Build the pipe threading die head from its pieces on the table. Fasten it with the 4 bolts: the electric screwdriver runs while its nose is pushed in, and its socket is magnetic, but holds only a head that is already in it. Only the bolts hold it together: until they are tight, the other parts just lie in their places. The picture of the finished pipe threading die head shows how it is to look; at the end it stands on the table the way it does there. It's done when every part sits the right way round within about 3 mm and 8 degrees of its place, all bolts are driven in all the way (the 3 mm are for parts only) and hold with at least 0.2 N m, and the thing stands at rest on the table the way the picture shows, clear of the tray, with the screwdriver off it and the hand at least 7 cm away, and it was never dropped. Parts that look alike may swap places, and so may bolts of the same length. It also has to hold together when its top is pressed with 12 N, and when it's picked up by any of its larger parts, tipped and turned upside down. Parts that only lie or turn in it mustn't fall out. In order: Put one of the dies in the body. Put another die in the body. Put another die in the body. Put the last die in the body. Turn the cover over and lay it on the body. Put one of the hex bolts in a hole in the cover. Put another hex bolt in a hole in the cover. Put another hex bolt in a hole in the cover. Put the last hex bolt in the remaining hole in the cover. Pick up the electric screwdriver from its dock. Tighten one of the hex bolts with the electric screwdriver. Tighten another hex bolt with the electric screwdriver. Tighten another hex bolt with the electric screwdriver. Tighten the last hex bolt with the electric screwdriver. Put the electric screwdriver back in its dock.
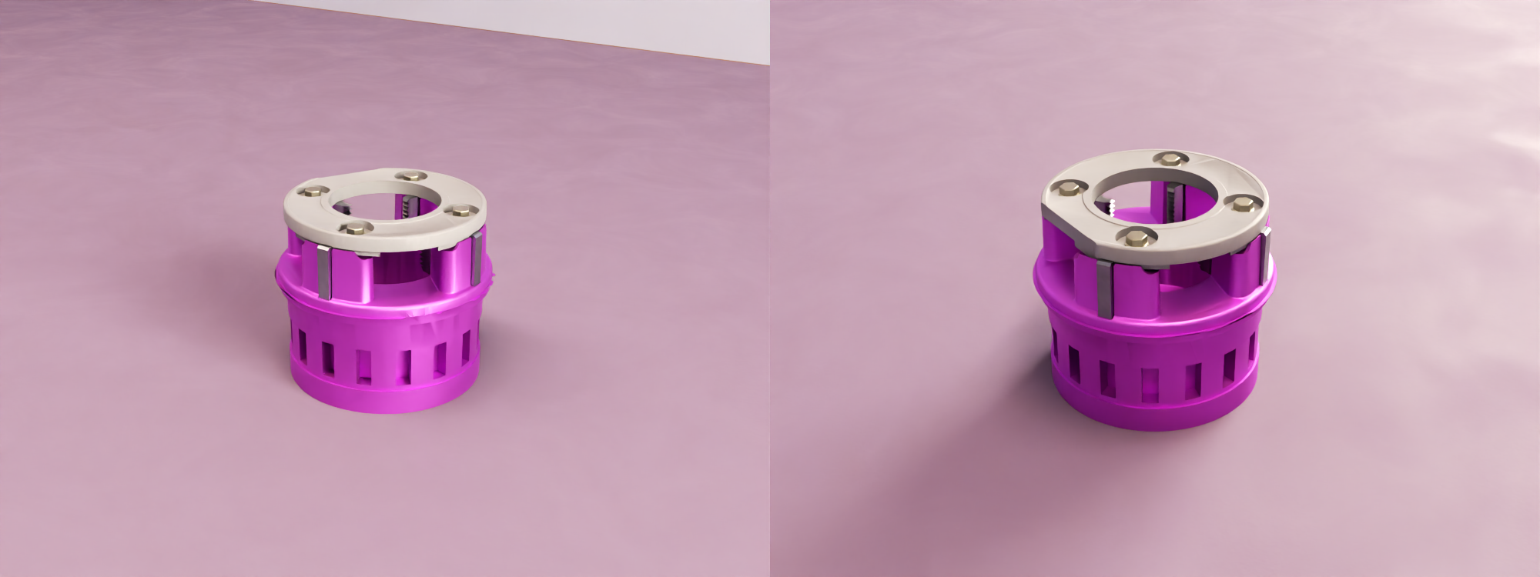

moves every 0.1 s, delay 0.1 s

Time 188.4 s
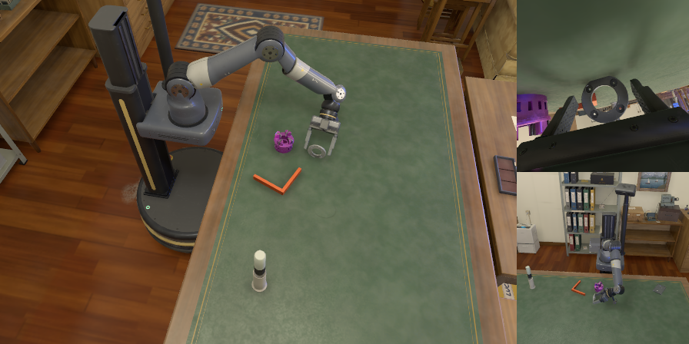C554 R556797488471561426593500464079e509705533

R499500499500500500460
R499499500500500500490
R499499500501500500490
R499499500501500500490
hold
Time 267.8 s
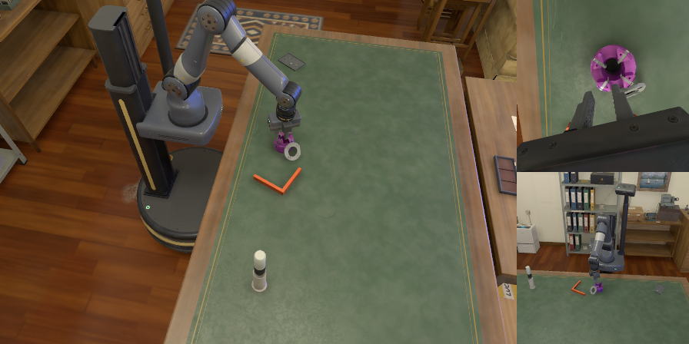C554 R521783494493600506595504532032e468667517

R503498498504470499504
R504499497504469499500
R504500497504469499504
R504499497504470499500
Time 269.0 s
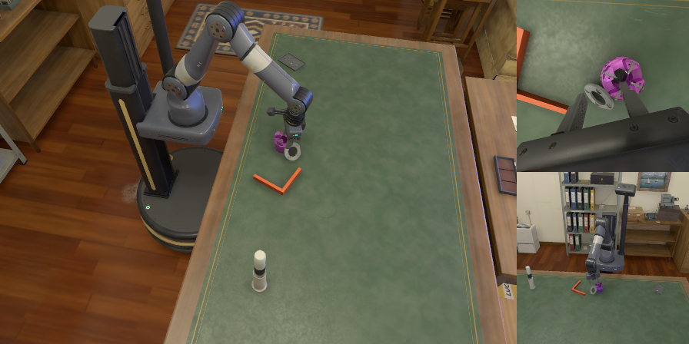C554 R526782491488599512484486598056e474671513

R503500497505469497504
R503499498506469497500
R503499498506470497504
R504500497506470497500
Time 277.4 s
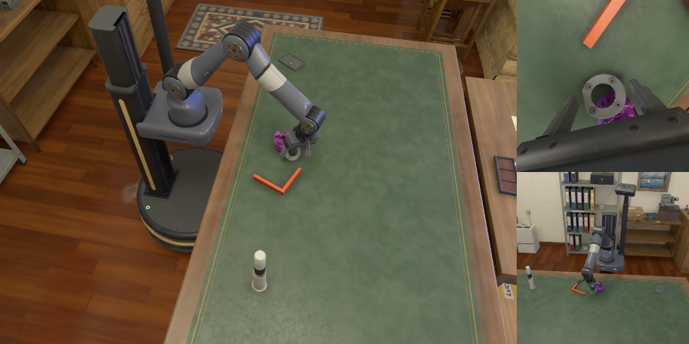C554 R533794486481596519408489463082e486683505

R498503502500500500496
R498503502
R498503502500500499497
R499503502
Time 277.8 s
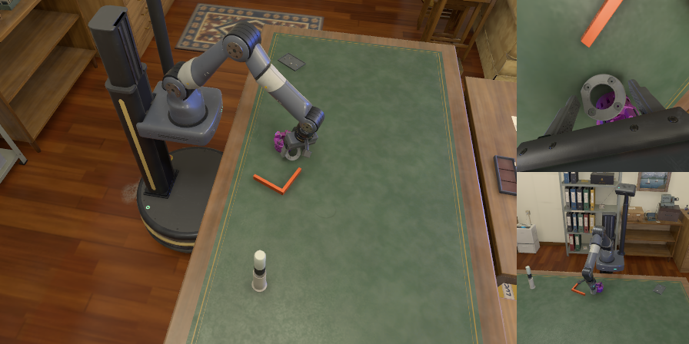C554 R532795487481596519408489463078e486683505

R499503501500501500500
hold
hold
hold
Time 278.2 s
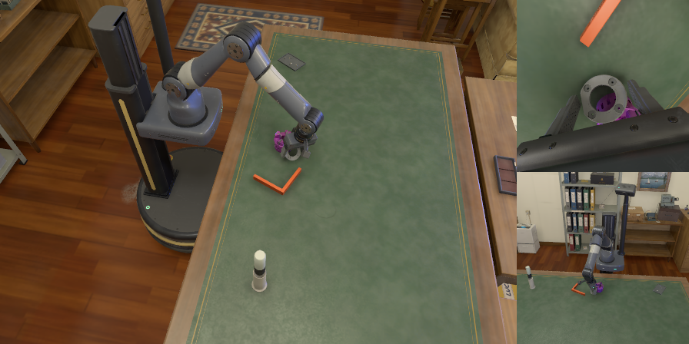C554 R532797487482596519407489464076e487684505

hold
hold
hold
hold
R499500499
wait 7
R500500500500500500460
R500500500500500500460
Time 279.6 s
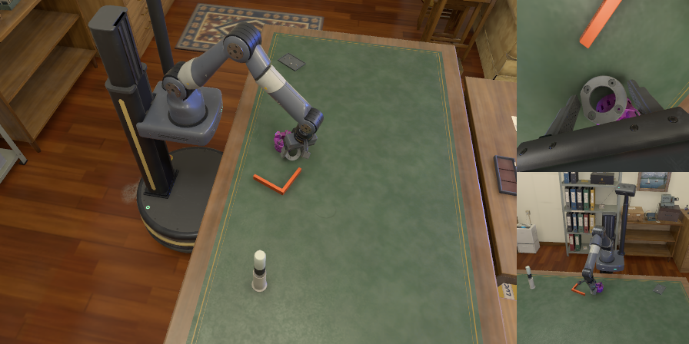C554 R532797487482596519407489464076e487684505

R499499500500500500460
R499499500500500500460
R499499500500500500490
R499499500500500500490
R499499500500500500490
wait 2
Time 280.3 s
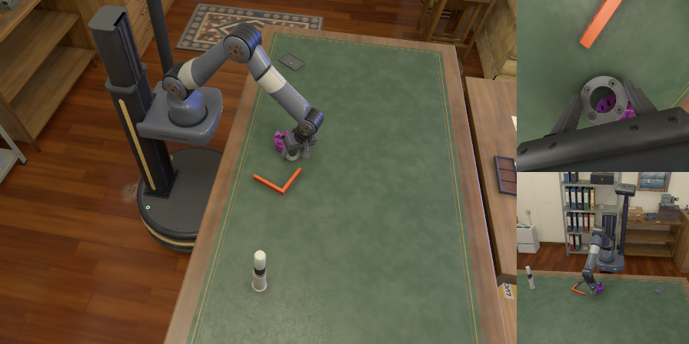C554 R532797487481596519407489464066e487684505

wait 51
R500498500
R502496498
R503493496498499498500
R503489495493499495500
R502485495486498492500
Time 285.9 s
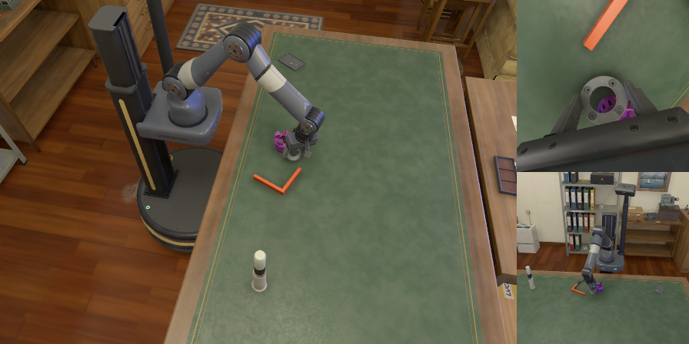C554 R533795486483597516407490463066e486683505

R502482496479498489500
R501482498476497486500
R498482500474497486500
R495482504475498487500
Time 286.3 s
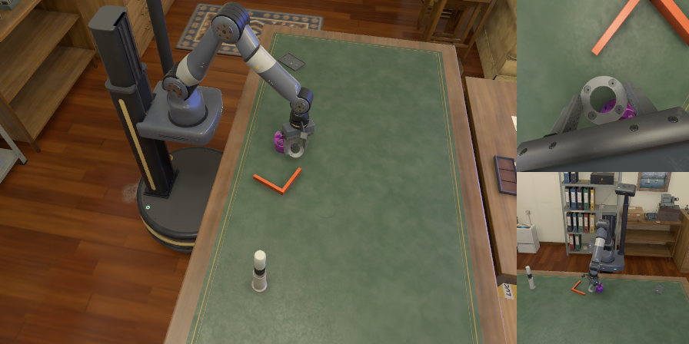C554 R534788484500599485407494463066e478673515

R492484511478497488500
R489489516483497489500
R487493519487498491500
R486495522489499493500
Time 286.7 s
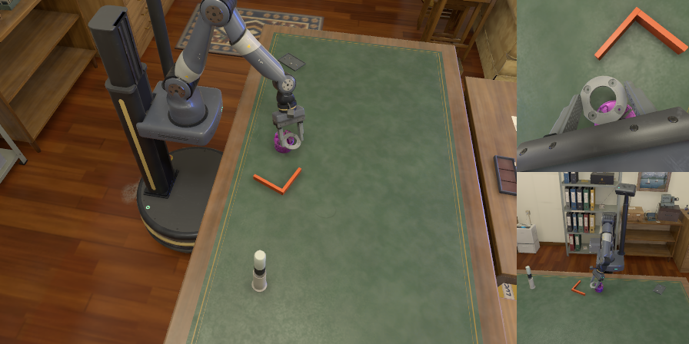C554 R530783489518588456408499461066e469666526

R486497525492500496500
R486498527494500497500
R487500526496499498500
R488500525497499498500
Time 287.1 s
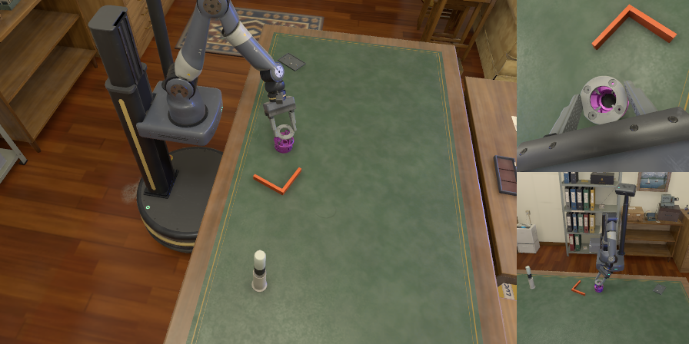C554 R524782501523581446408500460066e465663533

R490500519498500498500
R493500512498500499500
R496500506499500500500
hold
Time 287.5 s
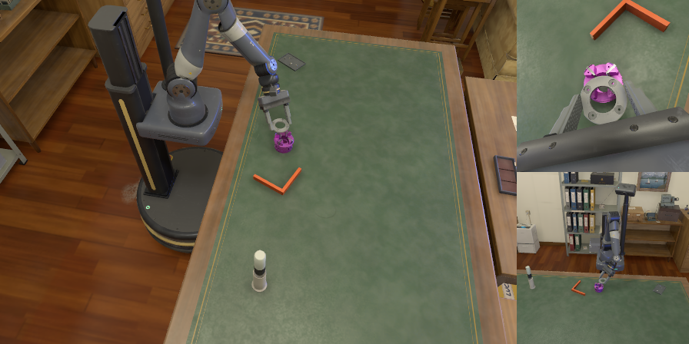C554 R521782508525578443409500459066e463663538

hold
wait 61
R499500499
R501500496500500499500
R503500492
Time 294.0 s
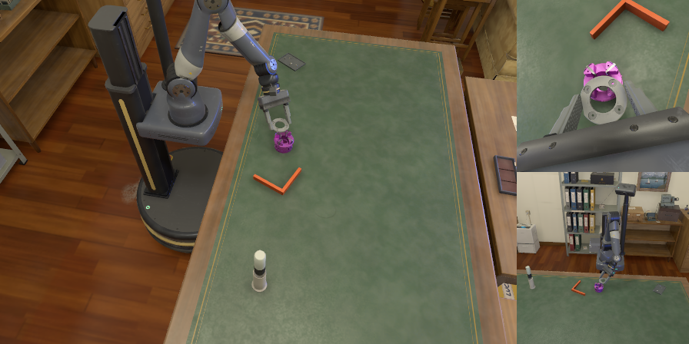C554 R521782508525579444409500459066e464663538

R506501487500500498500
R508501483501500497500
R508502483501500497500
R507503485500500497500
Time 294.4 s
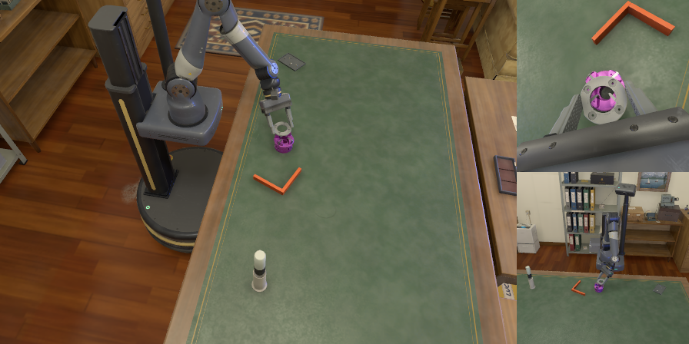C554 R523782503527578444409503459066e465663536

R504503491
R501502496
R499501499
hold
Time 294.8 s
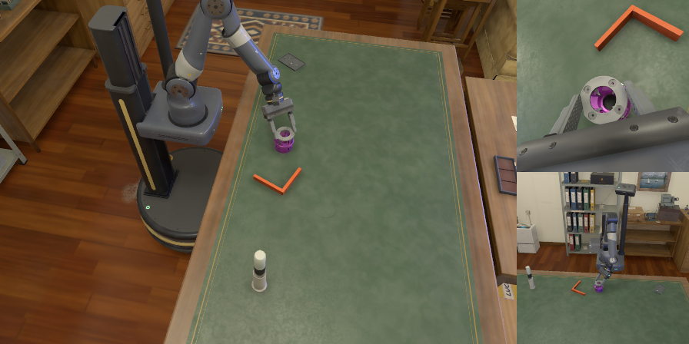C554 R525784499529578444409505459066e467664534

R499500500
R500500500
R499500500
R498500500
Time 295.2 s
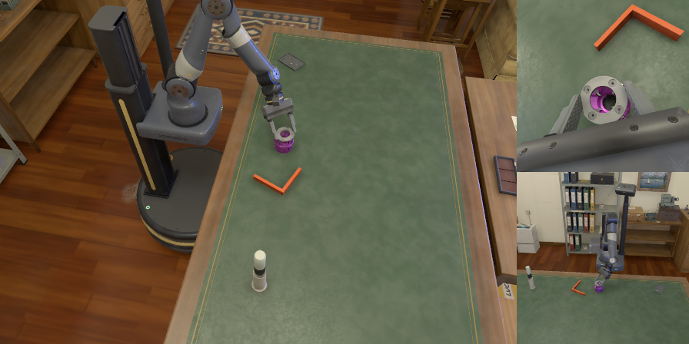C554 R525784499529577444409505459066e468665534

R497500499
R497500499
hold
R500500499
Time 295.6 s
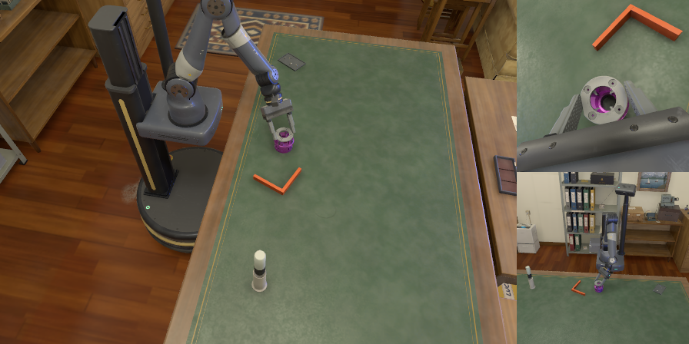C554 R524785498529578444409505459066e468664534

R501500499
R502500500
R501500501
R500500502
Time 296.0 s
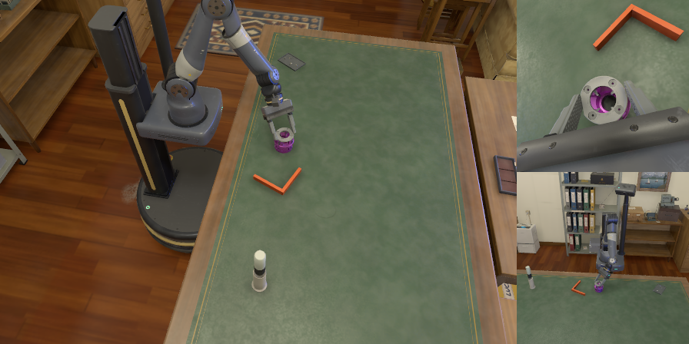C554 R525785498529577444409505459066e468665534

R498500501
R497500500
R498500499
R500500499
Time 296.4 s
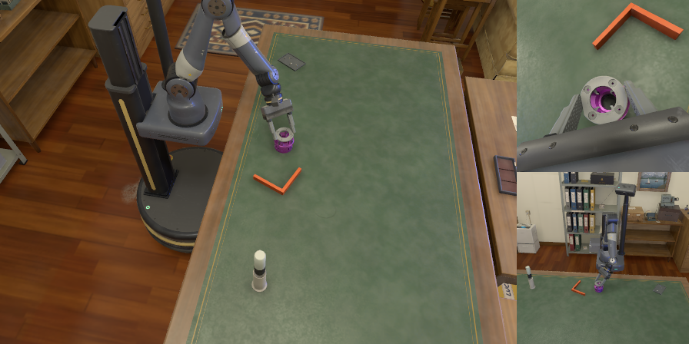C554 R524785499529577444409505459066e468665534

R501501499500500501500
R500501499500500502500
R499501499500500503500
R499501500499500504500
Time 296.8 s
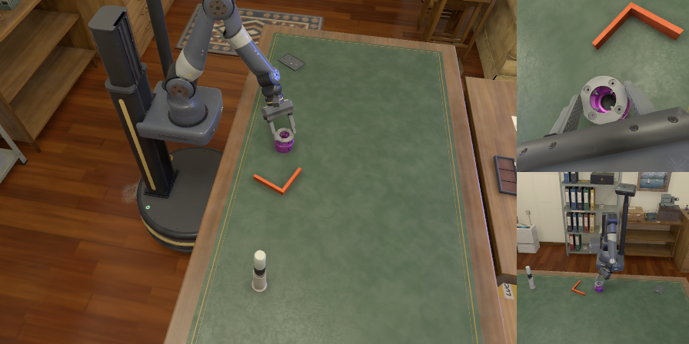C554 R525786499528578444409503459066e469665534

R499501500
R500501500
hold
hold
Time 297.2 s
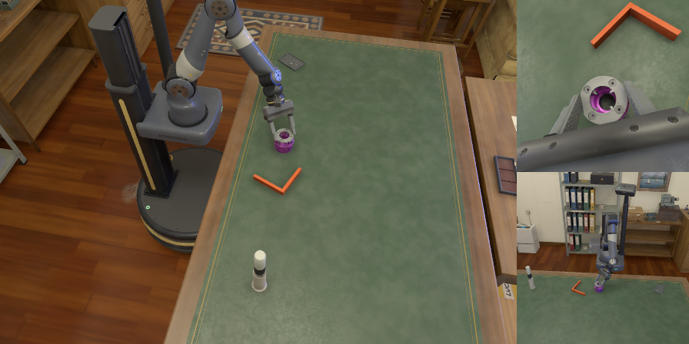C554 R525786499525578443409500459066e470666534

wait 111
R499500500
hold
hold
R499500500
hold
R499500500
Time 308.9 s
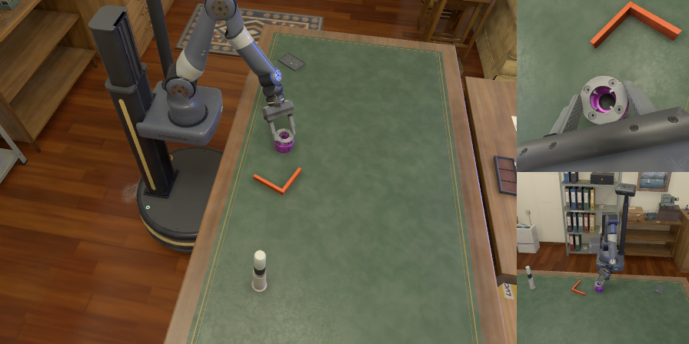C554 R525787499525578443409500459066e470666534

hold
R500500499
hold
hold
hold
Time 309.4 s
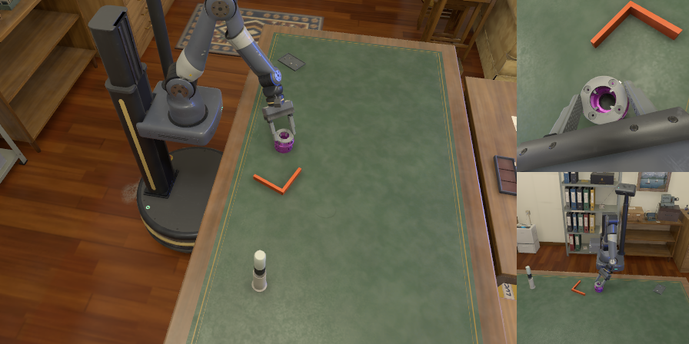C554 R525787499525579444409500459066e471666534

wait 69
R499500499
hold
R499501499
hold
hold
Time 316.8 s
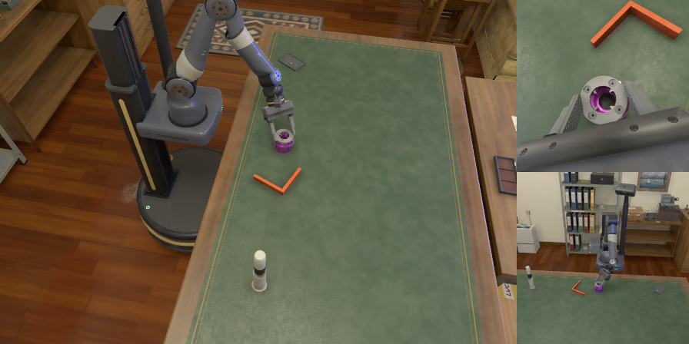C554 R525787499525579444409500459066e471666534

R499501499
hold
hold
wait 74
R499502499500500500517
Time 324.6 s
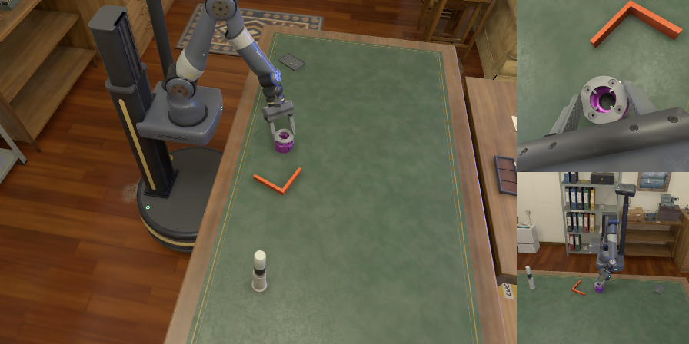C554 R525787499525578443409500459066e471666534

hold
hold
hold
hold
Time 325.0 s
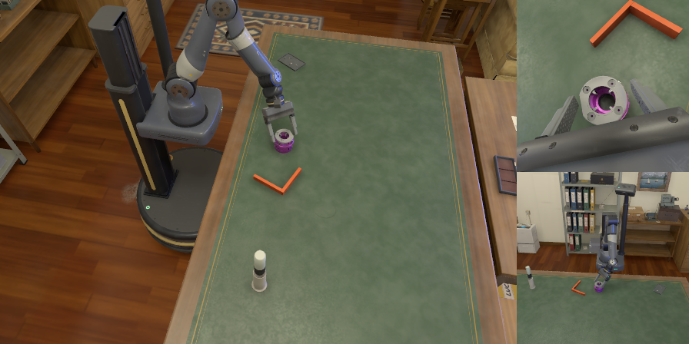C554 R525788499525579443409500459083e471666534

R499496499
R499490500500500500497
R501485508501501499507
R505483522502501498494
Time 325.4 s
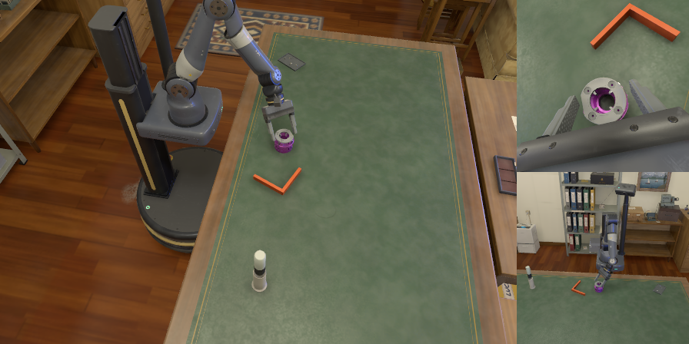C554 R524785499525579444408500460080e469665534

R507485534503502497500
R508489542504503496489
R507492545504503496500
R506492546505504496497
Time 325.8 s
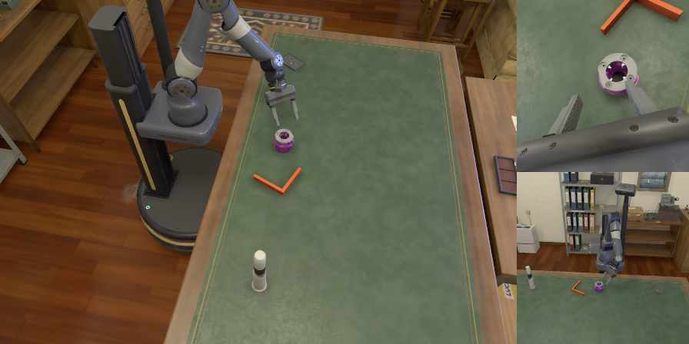C554 R528779515527580446407507463069e464663539

R505493543506504496500
R505495538505504497495
R505496536505504497500
R504496536506504497495
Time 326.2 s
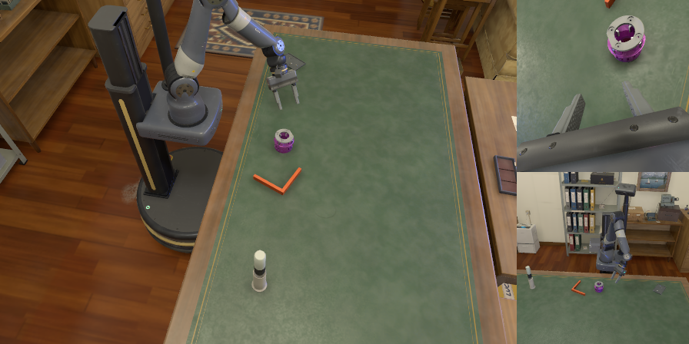C554 R530776533528582450406514469061e463663546

R505496538506505498500
R506497542507506498495
R507499545508507498500
R507500546508507498494
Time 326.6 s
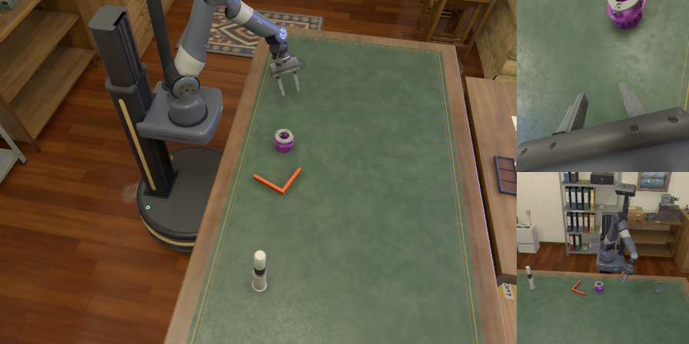C554 R533775551528585456404520479051e463664551

R507500546508508499500
R506500547509508500495
R505502547509508500500
R505503548509509501494
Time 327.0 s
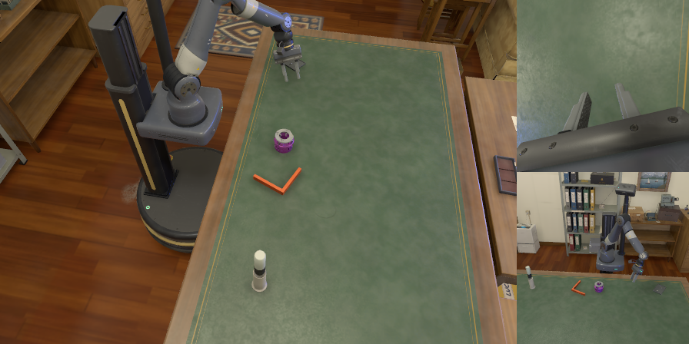C554 R536775572524590463403523493040e467667559

R506504548509509502500
R507505547509509502495
R507505546509509502500
R508505545509509502495
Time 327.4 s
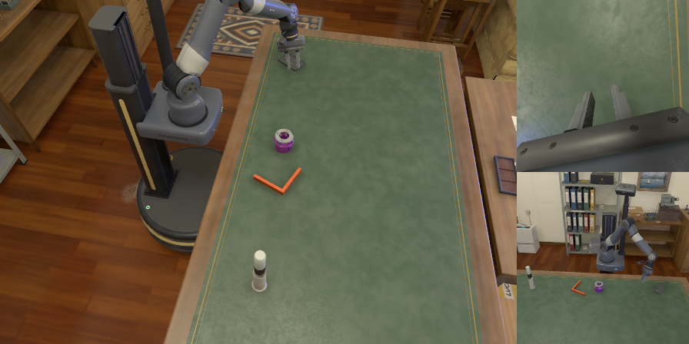C554 R539778593517595472403520510029e472674567

R509506546510509503500
R508507547510509504494
R506506547509508504500
R504506549510508504496
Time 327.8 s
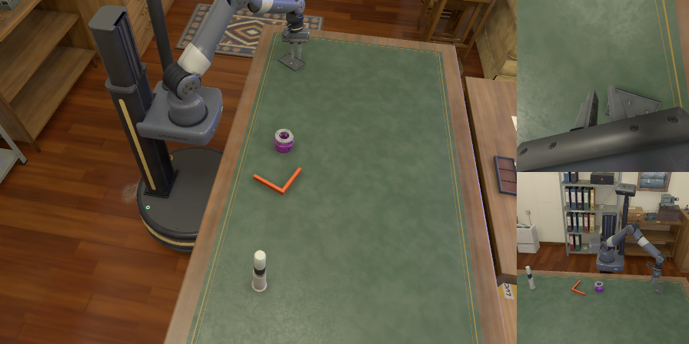C554 R543780614509598484404513525018e478682576

R503506547510508504500
R505505545510507504500
R504503535508505503500
R502501523505504502500
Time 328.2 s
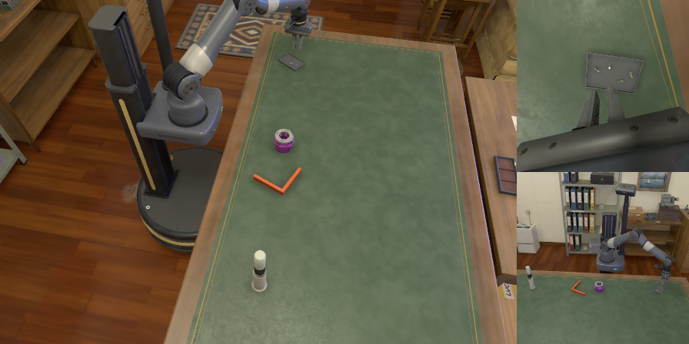C554 R545783634501600497407503537014e484694584

R501500512503502501500
R500499504501501500503
hold
hold
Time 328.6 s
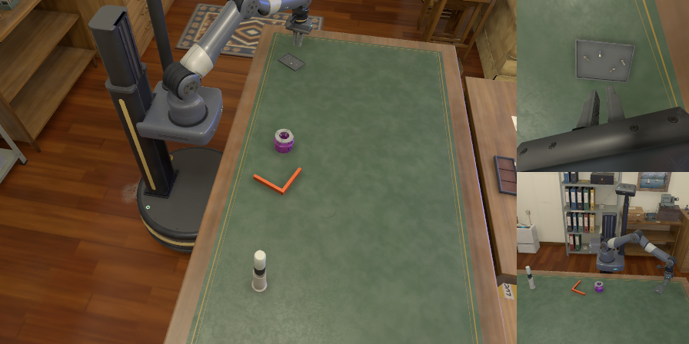C554 R545783639500600500408500540017e486698586

R499499499501499500495
hold
R500499499500500500500
R500499499500500500505
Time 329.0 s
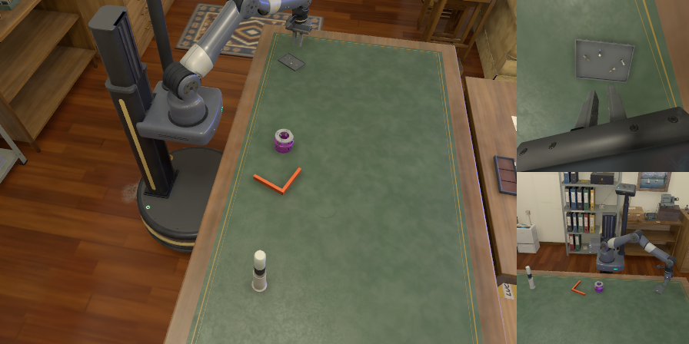C554 R545783639500600501408500539017e485698586

hold
hold
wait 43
R499500499500501500500
R496503496500504500500
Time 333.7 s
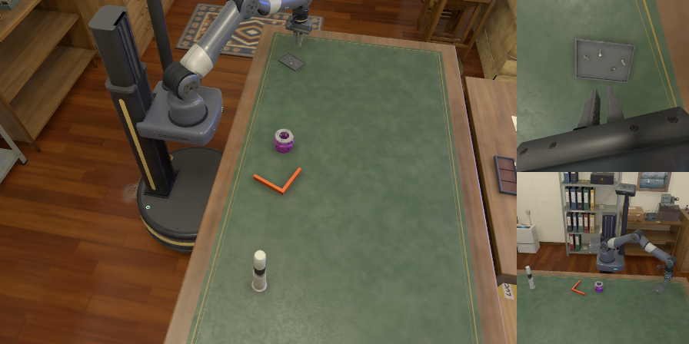C554 R545783639500600501408500539012e486698586

R494508493500507500500
R492515488500513499500
R490522483500517499500
R491526483500516500500
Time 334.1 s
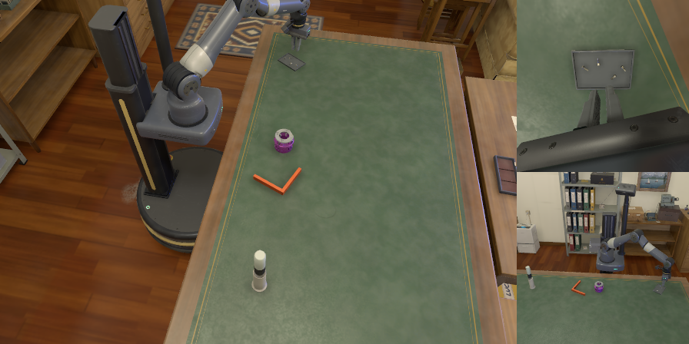C554 R543789636500600500415500552012e485696585

R493526488500512500500
R496521494500506500500
R498513498
R499506499
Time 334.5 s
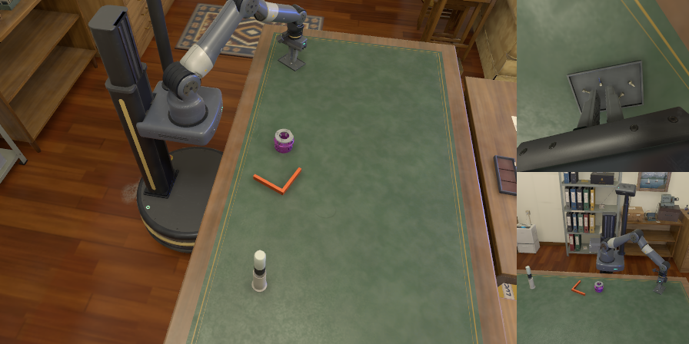C554 R541799632500600500423500564012e485696585

hold
hold
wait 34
R500499499500501500500
R499500499500503500500
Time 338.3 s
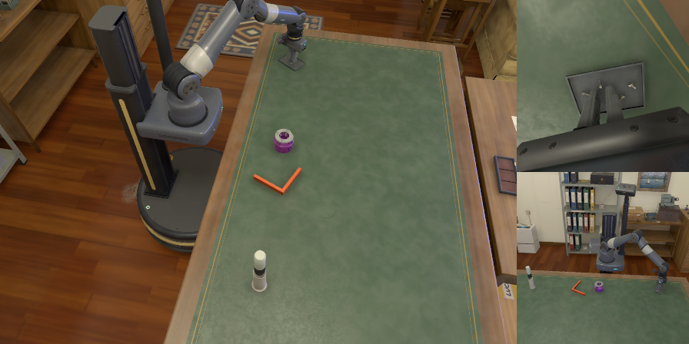C554 R541800632500600500423500564012e486697585

R499502499500504500500
R499503499500505500500
R499502499501506500500
R499502499
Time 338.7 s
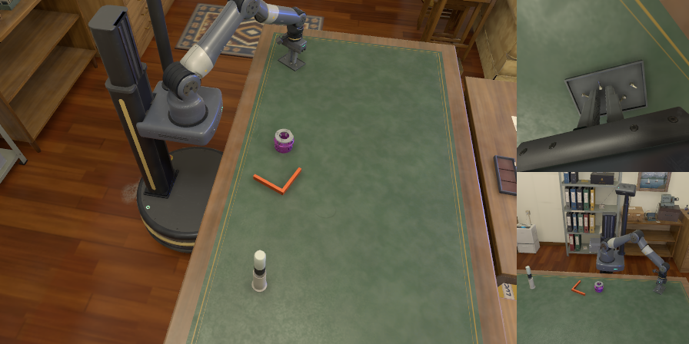C554 R541801632500600500428500569012e486697585

R499503499500502500500
R500503499
R500502499
hold
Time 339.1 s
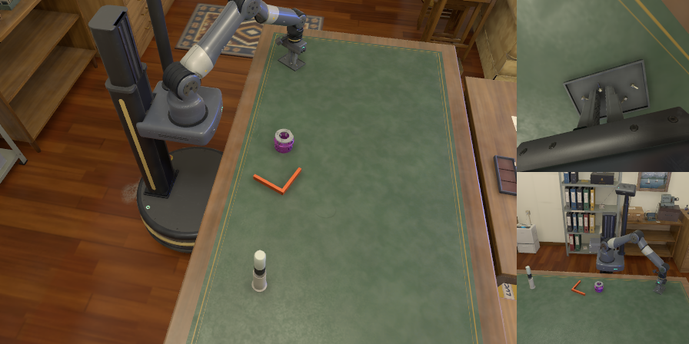C554 R541802631500600500430500571012e487698585

R499499499
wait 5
R500499500500500500488
hold
hold
hold
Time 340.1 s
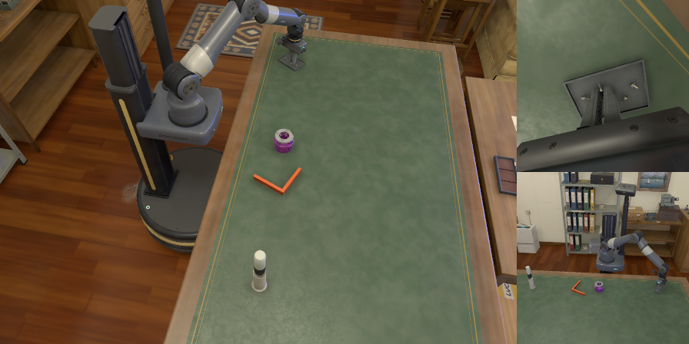C554 R541802632500600500430500571006e487698585

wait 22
R499497499
R499491499
R498485495501499501500
R496481484502496505500
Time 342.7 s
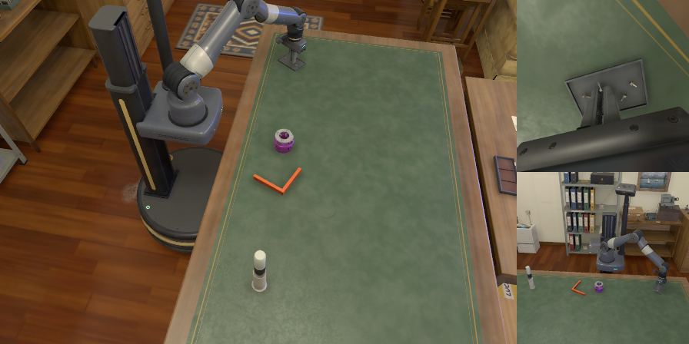C554 R540800631500600500430500571006e486697585

R494479471503493508500
R491482459505492511500
R490485454506492512500
R491486452508491512500
